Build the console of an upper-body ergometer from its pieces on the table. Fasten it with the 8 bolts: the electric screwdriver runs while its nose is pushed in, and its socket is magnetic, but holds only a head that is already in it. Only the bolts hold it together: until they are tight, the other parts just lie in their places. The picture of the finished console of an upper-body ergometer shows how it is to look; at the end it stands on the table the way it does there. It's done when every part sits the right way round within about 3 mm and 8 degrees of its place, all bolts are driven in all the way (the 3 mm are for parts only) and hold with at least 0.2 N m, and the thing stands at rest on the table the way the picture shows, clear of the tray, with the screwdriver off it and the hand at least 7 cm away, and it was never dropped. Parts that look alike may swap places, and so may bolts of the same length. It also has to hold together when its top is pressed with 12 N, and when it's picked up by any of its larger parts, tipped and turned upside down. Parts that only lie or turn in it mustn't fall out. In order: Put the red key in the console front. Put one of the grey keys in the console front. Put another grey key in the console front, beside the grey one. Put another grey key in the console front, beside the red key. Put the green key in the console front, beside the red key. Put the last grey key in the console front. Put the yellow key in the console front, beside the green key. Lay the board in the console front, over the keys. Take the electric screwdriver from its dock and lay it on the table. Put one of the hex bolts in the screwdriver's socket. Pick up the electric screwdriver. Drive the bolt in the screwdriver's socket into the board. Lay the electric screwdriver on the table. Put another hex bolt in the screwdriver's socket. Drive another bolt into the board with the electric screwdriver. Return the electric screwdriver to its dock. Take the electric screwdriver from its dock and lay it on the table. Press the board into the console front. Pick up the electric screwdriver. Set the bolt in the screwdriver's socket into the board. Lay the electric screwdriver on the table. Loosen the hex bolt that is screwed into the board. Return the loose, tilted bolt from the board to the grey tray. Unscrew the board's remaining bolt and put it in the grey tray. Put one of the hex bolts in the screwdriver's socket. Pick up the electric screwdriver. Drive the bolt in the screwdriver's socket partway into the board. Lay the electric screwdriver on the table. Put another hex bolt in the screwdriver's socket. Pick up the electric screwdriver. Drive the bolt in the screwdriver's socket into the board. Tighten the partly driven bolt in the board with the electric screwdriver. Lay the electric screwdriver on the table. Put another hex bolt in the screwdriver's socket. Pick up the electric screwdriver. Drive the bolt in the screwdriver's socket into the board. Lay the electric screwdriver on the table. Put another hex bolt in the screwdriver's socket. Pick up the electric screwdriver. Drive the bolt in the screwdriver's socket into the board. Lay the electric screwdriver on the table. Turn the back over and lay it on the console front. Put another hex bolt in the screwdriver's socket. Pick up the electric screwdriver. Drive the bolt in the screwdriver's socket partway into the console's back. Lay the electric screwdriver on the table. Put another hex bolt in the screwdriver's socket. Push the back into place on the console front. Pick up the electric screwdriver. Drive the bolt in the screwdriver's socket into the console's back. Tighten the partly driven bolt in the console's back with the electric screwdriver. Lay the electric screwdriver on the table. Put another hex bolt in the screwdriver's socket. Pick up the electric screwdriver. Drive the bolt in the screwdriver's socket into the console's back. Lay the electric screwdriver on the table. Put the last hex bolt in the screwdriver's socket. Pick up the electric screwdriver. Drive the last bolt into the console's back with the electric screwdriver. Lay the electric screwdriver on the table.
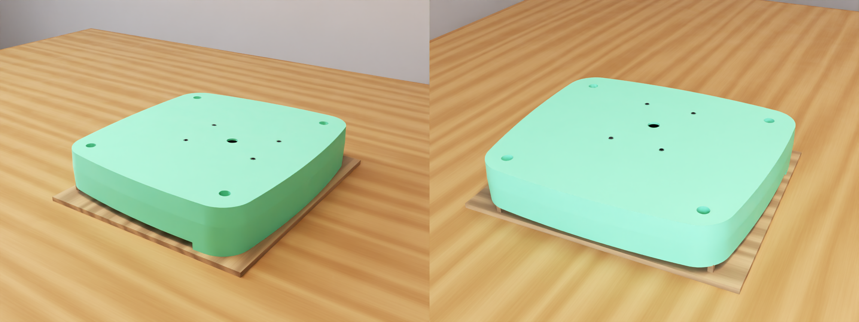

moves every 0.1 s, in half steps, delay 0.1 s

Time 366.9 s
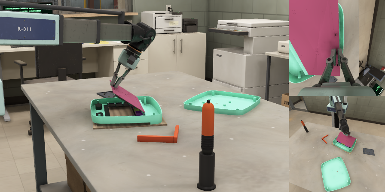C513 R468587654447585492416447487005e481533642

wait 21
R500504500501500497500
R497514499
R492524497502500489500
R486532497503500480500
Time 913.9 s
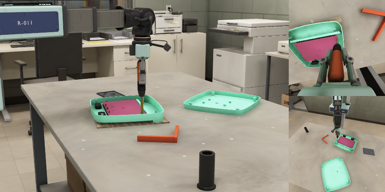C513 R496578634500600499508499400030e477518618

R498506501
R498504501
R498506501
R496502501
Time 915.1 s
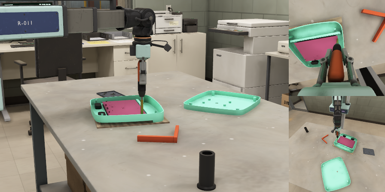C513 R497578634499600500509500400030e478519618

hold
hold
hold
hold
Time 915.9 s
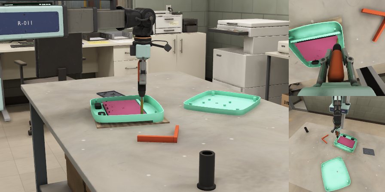C513 R497578634499600500508500400030e478519618

hold
hold
hold
hold
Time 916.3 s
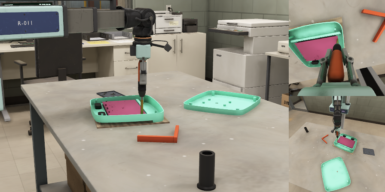C513 R497578634499600501508501400030e477519617

hold
hold
hold
hold
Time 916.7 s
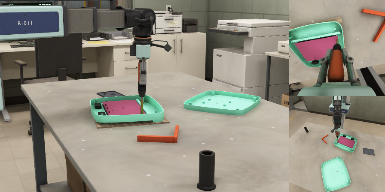C513 R497578634499600501508501400030e478519617

hold
hold
hold
hold
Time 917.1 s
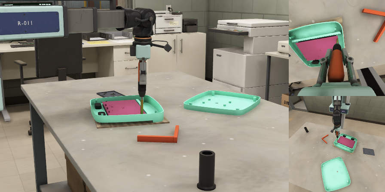C513 R497578634499600503508503400029e477519616

hold
hold
hold
hold
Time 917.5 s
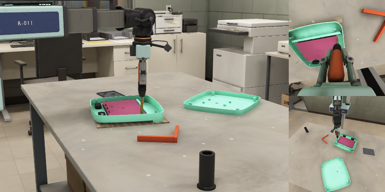C513 R497578634499600503508503400030e477519616

hold
hold
hold
hold
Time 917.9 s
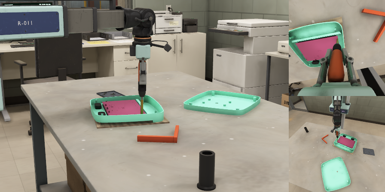C513 R497578634499600503508503400029e477519616

hold
hold
hold
hold
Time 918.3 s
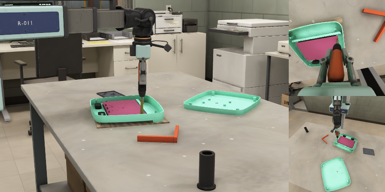C513 R497578634499600503508503400030e477519616

hold
hold
R496504506
hold
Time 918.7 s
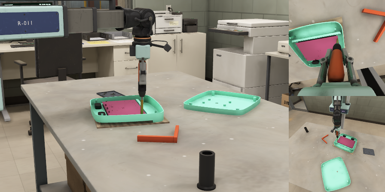C513 R497578634500600503508503400030e477519616

hold
hold
hold
hold
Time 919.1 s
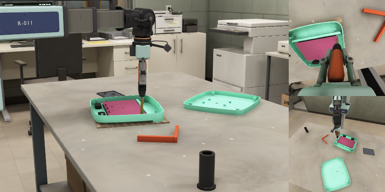C513 R497578634499600503508503400029e477519616

hold
hold
hold
hold
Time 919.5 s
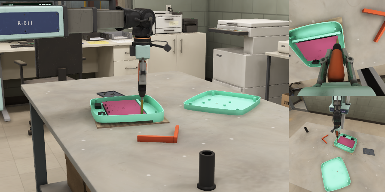C513 R497578634500600503508503400029e477519616

R495506504
R495504504
hold
hold
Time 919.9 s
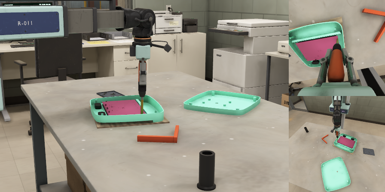C513 R497578634500600503508503400030e477519616

hold
R498506505
R498504505
hold
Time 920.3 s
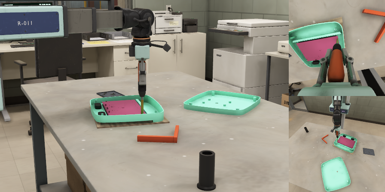C513 R497578634501600505508505400030e476519615

hold
R498504505
hold
hold
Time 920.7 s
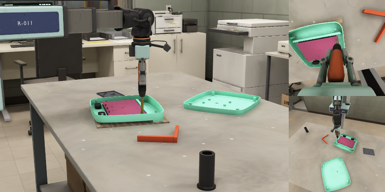C513 R497578634501600505508504400030e476519615

hold
R497506503
R497504503
hold
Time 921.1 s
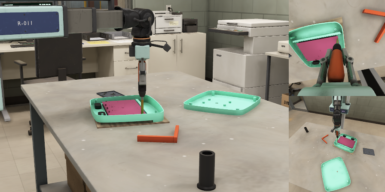C513 R497578634501600505508505400030e476519615

hold
hold
hold
hold
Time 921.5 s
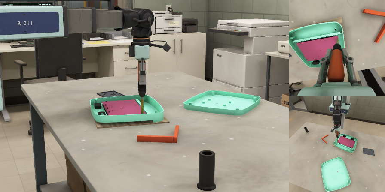C513 R496578634501600505508505400030e476519615

hold
hold
hold
hold
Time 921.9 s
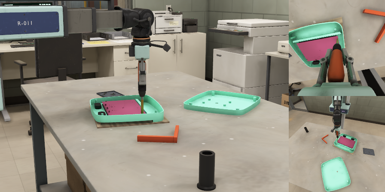C513 R496578634501600505508505400029e476519615

R497504503
hold
hold
hold
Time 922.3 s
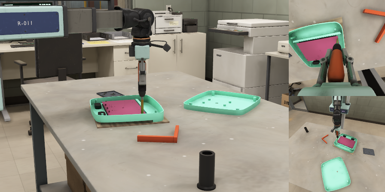C513 R496578634501600505508505400030e476519615

hold
hold
hold
hold
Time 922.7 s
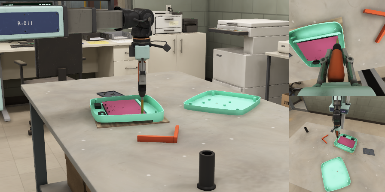C513 R496578634501600506508506400030e476519615

hold
hold
hold
hold
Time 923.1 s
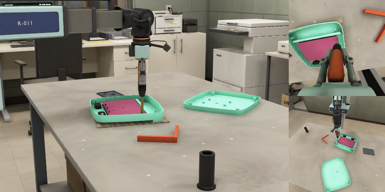C513 R496578635501600505508505400030e476519615

hold
hold
hold
hold
